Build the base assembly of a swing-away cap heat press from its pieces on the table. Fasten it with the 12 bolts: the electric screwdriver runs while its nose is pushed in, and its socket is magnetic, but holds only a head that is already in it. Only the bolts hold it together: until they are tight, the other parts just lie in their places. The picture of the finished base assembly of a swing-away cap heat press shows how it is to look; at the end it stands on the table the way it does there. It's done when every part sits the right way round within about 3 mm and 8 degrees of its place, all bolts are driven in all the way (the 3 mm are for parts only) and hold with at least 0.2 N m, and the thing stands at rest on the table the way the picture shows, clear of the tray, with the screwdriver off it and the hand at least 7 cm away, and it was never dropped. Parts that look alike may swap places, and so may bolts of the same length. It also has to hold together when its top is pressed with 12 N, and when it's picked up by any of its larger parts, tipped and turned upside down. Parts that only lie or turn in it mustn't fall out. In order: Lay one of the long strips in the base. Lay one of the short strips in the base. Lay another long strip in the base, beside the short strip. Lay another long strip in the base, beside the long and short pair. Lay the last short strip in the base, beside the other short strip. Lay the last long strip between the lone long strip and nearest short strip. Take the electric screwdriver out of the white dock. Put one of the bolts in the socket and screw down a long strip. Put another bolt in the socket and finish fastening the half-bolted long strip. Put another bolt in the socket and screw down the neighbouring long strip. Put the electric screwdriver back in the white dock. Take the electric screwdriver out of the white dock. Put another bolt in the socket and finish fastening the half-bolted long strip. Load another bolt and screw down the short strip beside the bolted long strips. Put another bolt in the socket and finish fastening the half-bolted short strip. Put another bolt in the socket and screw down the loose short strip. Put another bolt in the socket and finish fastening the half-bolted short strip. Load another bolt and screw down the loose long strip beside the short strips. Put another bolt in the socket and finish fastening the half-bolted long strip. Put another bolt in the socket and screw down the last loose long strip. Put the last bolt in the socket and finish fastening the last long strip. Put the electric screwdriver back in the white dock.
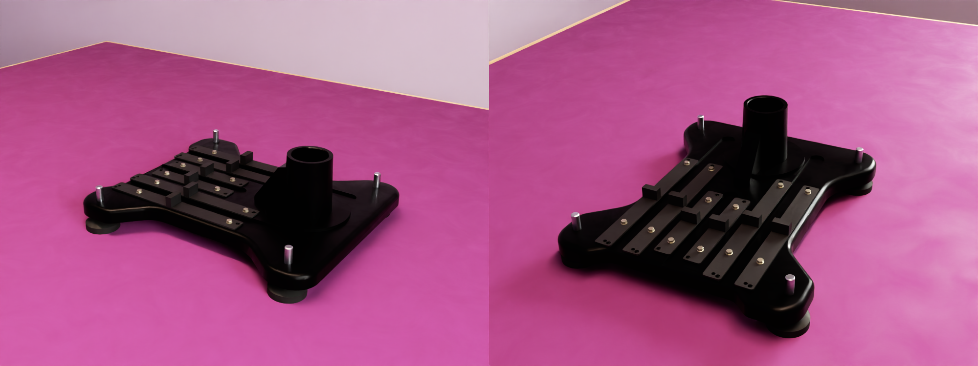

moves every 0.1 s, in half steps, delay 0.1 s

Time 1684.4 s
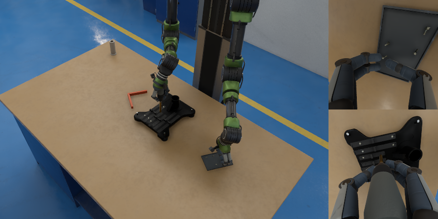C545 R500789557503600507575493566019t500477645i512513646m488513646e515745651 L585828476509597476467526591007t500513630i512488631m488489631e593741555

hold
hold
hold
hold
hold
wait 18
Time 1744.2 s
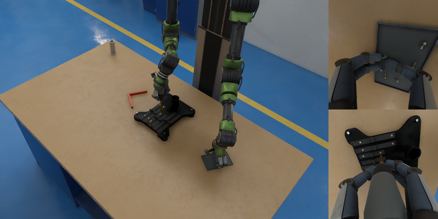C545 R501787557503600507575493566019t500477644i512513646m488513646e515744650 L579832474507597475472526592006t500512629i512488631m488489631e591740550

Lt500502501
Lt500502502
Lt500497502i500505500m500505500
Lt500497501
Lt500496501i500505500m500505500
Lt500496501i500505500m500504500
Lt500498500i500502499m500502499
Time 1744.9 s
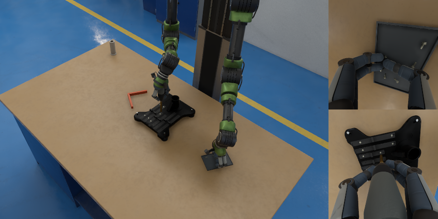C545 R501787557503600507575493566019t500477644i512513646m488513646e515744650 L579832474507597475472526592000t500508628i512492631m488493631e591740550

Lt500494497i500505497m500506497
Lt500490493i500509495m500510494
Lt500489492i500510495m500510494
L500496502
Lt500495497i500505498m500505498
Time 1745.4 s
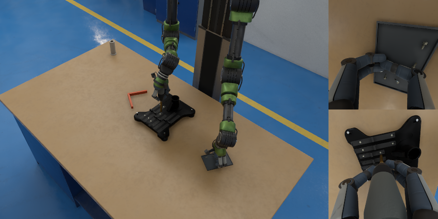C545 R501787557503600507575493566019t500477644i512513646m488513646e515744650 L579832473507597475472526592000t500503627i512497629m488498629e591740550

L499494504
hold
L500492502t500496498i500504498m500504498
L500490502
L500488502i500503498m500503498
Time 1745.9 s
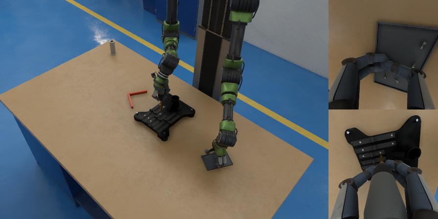C545 R501787557503600507575493566019t500477644i512513646m488513646e515744650 L579832474507597475472526592000t500503627i512497630m488497630e591740550

L500486502
L500484502t500497498
L500482502
L501484504
L502488502t500496498
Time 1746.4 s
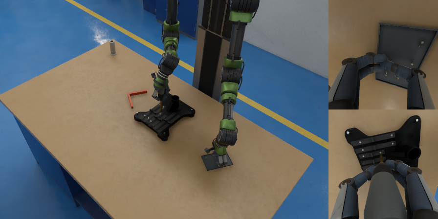C545 R501787557503600507575493566019t500477644i512513646m488513646e515744650 L579829473507597475472526592000t500503628i512497630m488497630e591740552

hold
hold
Lt500497498i500503498m500503498
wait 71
Rt500523490
hold
hold
hold
hold
hold
R500482502 L500488502
R500464502 L497476504
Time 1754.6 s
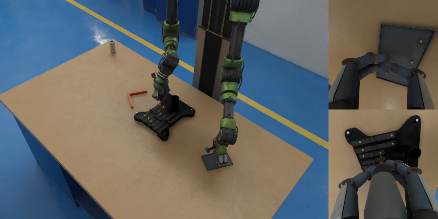C545 R501787557503600507575493566019t500477644i512513646m488513646e515744650 L579828473507597475472526592000t500503628i512497630m488497630e592741552

R501456496499504496500 L497470504
R502458490495506493500 L495470503500500502500
R503472482494510487500 L493474505501500504500
R505482474491514482500 L489476504503500507500
R504492466490518480500 L484480507504498509500
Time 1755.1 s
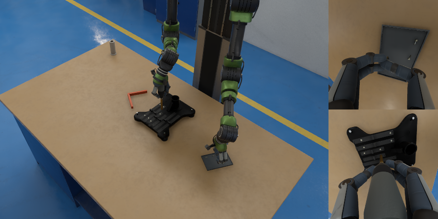C545 R502780555507600505577491564019t500477644i512513646m488513646e514744647 L578822474506597475471525592000t500503628i512497630m488497630e592741554

R503496462490520478500 L478484508504498513500
R504500458490522476500 L471488513505496515500
R506500456488522475500 L467490514506496520500
R506498456490522478500 L464492516506496522500
R509494455490522478500 L462492517508496524500
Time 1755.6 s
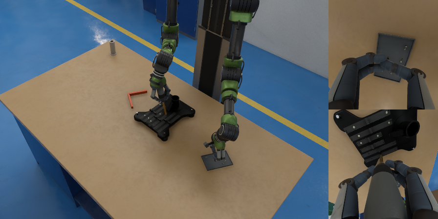C545 R503780546523597496583483553019t500477644i512513646m488513646e513744641 L574819475499598479468520593000t500503628i512497630m488497630e592741554

R509492455492522480500 L458492518508496524500
R511490453494522480500 L456490518507496526500
R513492454493520482500 L456488516509496526500
R513492456495520483500 L456488516509496526500
R512494458494520480500 L456486516509494526500
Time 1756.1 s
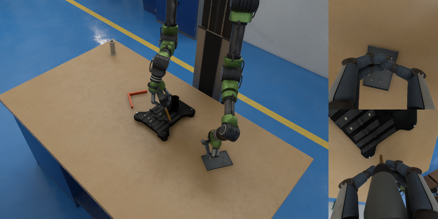C545 R505779535537592486587472540019t500477644i512513646m488513646e512742633 L564818479481597484462508592000t500503628i512497630m488497630e592741555

R510494457494522480500 L456486518507494526500
R508494457494522480500 L456484516507496526500
R509492455494522480500 L459484514507496526500
R509490453492522478500 L459484514509496526500
R509490451492522478500 L461486515510496524500
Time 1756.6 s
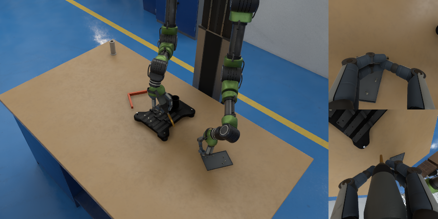C545 R508778525547585475587460528019t500477644i512513646m488513646e510740627 L554815482464592489459494591000t500503628i512497630m488497630e592741555

R509488451492522478500 L462486515508496524500
R511490453492522478500 L464486518506496522500
R511492455494522480500 L464486518506496522500
R512498459493518482500 L462486517508496522500
R515506464496514487500 L462486517508496522500
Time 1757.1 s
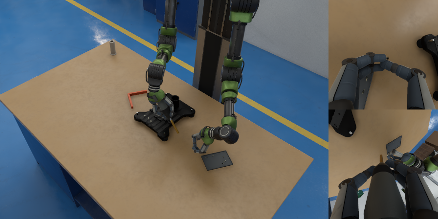C545 R511777512555573461583446515019t500477644i512513646m488513646e509738621 L544812485447584494458480588000t500503628i512497630m488497630e592741555

R520516469498508491500 L462486517508496522500
R521520477499504496500 L464488518508496522500
R517518483 L466488516506496522500
R512512492 L475490512503498515500
hold
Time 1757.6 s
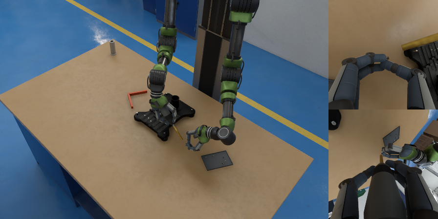C545 R515780504558569456579440511019t500477644i512513646m488513646e509737617 L536809488434575497460468586000t500503628i512497630m488497630e592741555

hold
hold
hold
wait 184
R499498504500502500500
R501500504503506496500
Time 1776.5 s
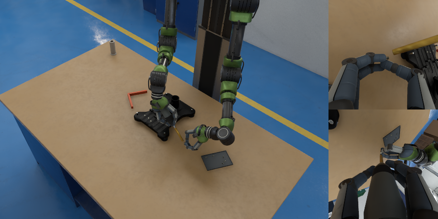C545 R516781504557569455580440511019t500477644i512513646m488513646e510736616 L534809489431573497460466585000t500503628i512497630m488497630e592741555

R503502507505508495500
R505504507507510493500
R507504507509510494500
R507504507510512492500t500523491
R505504505507510493500
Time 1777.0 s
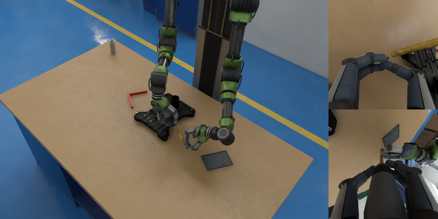C545 R516782504557568455577437502019t500477644i512513646m488513646e510736616 L534809489431573497460466585000t500503628i512497630m488497630e592741555

R503502505505506495500 L502496502
R502500502
R502498502
hold
hold
hold
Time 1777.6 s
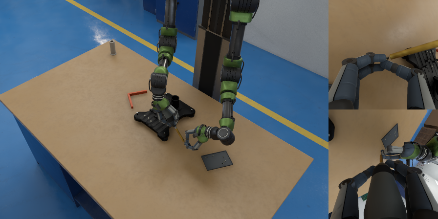C545 R517783505558568455575434497019t500477644i512513646m488513646e510736615 L534808489431573497460466585000t500503628i512497630m488497630e592741555

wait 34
R502496502
R504498501
hold
hold
R502498502
R502498500502502500500
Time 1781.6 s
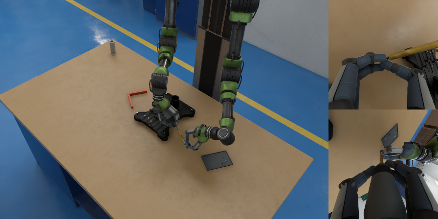C545 R518784504558568455575434498019t500477644i512513646m488513646e510736615 L534808489431573497460466585000t500503628i512497630m488497630e592741555

R500498500505506497500
R500498500507510493500
R500498502508512491500
R502498502
R501498504500500500500
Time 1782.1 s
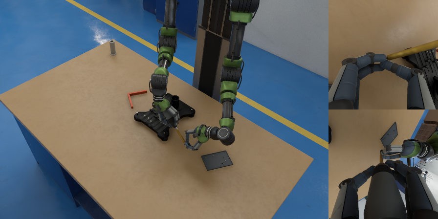C545 R518784504558568454572432491019t500477644i512513646m488513646e510735614 L534808489431573497460466585000t500503628i512497630m488497630e592741555

R501500504495494505500 L499498504
R501500504492490509500
R500500502490488508500
R500498502490486510500
R500496502490488508500
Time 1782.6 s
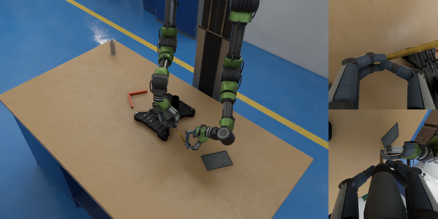C545 R518784504558568455575434498019t500477644i512513646m488513646e510736615 L534809489431573497460466585000t500503628i512497630m488497630e592741555

R502496502495494505500
R502498502500500500500 Lt500496498
R504498503505506495500
R502498502505508495500
R502498502505506497500t500524490 Lt500497498
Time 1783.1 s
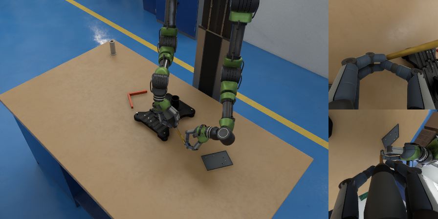C545 R518784504557568455576435500019t500477644i512513646m488513646e510736615 L534809489431573497460466585000t500503628i512497630m488497630e592741555

R499496504 Lt500498499i500503499
hold
hold
Lt500499499i500502499m500502499
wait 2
R502498502 Lt500498498m500503498
Li500502498
Lt500497498
Lt500496498i500503498m500504498
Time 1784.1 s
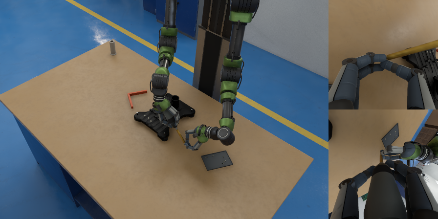C545 R518784504557568455576435497019t500477644i512513646m488513646e510736615 L534809489431573497460466585000t500503628i512497630m488497630e592741555

Li500504498
Lt500498499i500502499m500503499
Lt500500501i500501499m500501499
Lt500501501i500501500
hold
Lm500501500
Li500500499
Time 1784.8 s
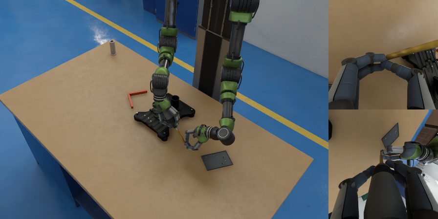C545 R518784504557568454576435497019t500477644i512513646m488513646e510736615 L534808489431573497460466585000t500503628i512496631m488496631e592741555

Lt500501501
hold
Lm500501499
Li500501500
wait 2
R499496504
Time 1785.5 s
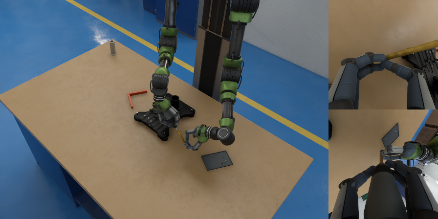C545 R518784504557568454576435497019t500477644i512513646m488513646e510736615 L534808489431573497460466585000t500504629i512496631m488496631e592741555

R499494506
R497492506
R495492507
R495490507 Li500501499m500502499
R494488509 Li500500499m500500499
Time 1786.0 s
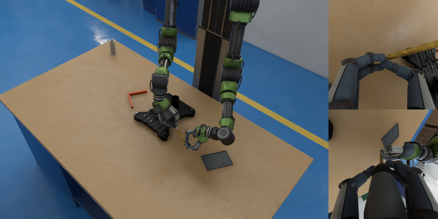C545 R518784504557568455576435497019t500477644i512513646m488513646e510736615 L534808489431573497460466585000t500504629i512496631m488496631e592741555

R494486511 L500500502
R492486511
R492488509 Lm500501500
R495492507
hold
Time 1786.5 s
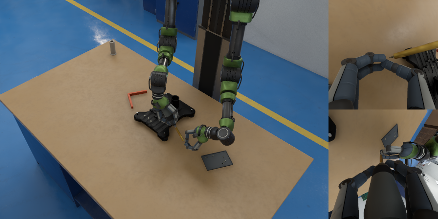C545 R516782505557568455576435497019t500477644i512513646m488513646e510736616 L534809489431573497460466585000t500504629i512496630m488495631e592741555

hold
hold
hold
hold
hold
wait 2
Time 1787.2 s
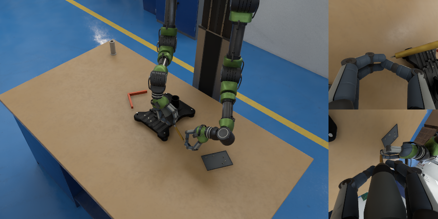C545 R516782506557568455576435497019t500477644i512513646m488513646e509736616 L534809489431573497460466585000t500504629i512496630m488496631e592741555

hold
hold
hold
hold
hold
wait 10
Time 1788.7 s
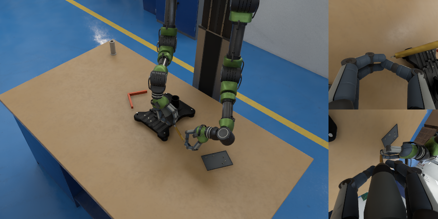C545 R516782506557568455576435497019t500477644i512513646m488513646e509736616 L534809489431573497460466585000t500504629i512496630m488496631e592741555

hold
hold
hold
hold
hold
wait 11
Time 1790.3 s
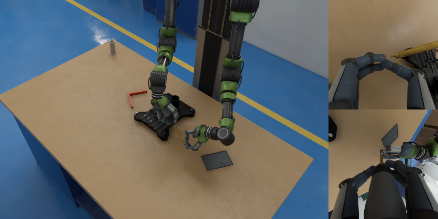C545 R516782506557568455576435497019t500477644i512513646m488513646e509736616 L534809489431573497460466585000t500504629i512496630m488496631e592741555

hold
hold
hold
hold
hold
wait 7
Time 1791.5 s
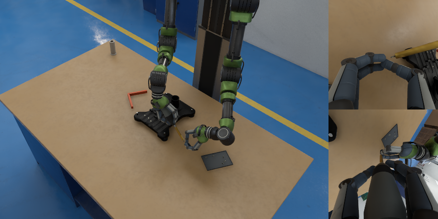C545 R516782506557568455576435497019t500477644i512513646m488513646e509736616 L534809489431573497460466585000t500504629i512496630m488496631e592741555

hold
hold
hold
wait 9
R497490507 L506504499
R492486511 L513512494496502497500
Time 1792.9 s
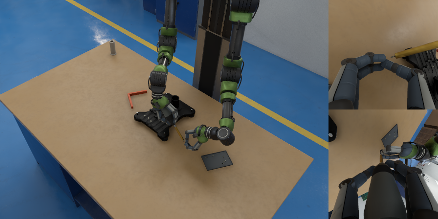C545 R516782506557568455576435497019t500477644i512513646m488513646e509736616 L534809489431573497460466585000t500504629i512496630m488496631e592741555

R487484514 L520520492491508494500
R486488518502500502500 L522522490486514489500
R484492519503498505500 L526522493480520486500t500502500i500498500m500499499
R483496523505496507500 L530522493479522484500t500506500i500494500m500495499
R480500529508496510500 L532522494477524481500t500509500i500492500m500492499
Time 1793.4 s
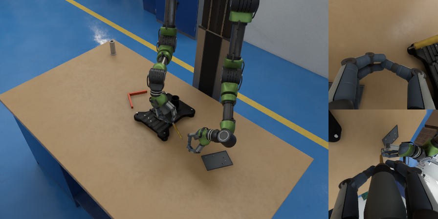C545 R514780508557569455576436497019t500477644i512513646m488513646e509737618 L538813487435576497465474590000t500504629i512496630m488496631e592740551

R476500532510496512500 L534520494477526481500i500493501m500493500
R473502536510496514500 L536518495477526481500
R468504541510494514500 L536516493479528480500
R463504544510494512500 L536514493479528480500i500499500
R458504547510494510500 L536512493481528480500
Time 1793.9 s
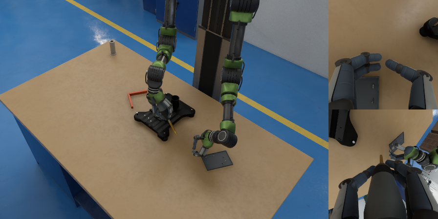C545 R508781515552577462582443496019t500477644i512513646m488513646e509738620 L546818485445583495482494598008t500513629i512488631m488488630e591740550

R452502548509494508500 L536512495483526483500
R446500547507496505500 L538512495483526483500
R442498546506496503500 L537512497483528483500
R444498546506496503500 L539512499483528481500
R451500544505494505500 L539510499483530481500
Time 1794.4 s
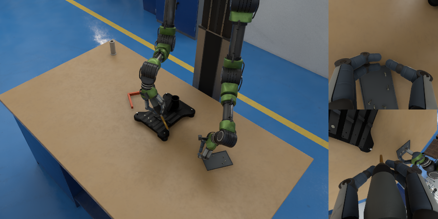C545 R498782525549581469585447496019t500477644i512513646m488513646e507739625 L555822483455589494503509600009t500513629i512488631m488488631e591740549

R460500539507494507500 L539506497485530481500
R474502532510494512500 L539504497485530481500
R485504526513494515500 L541502498487530481500
R494504521515494519500 L541502498488530479500
R499502518517496519500 L542500496490530480500
